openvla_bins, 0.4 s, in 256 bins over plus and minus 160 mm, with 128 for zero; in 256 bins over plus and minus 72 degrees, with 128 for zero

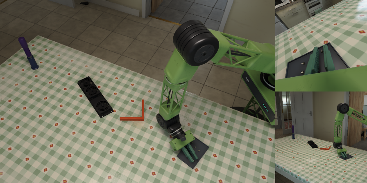R 274 334 1106, 51 83 -21, -84 44 -32, 15. Base. Camera 1084, 0 -63 -78

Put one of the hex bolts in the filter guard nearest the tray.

128 128 128 128 128 128 27 128 128 128
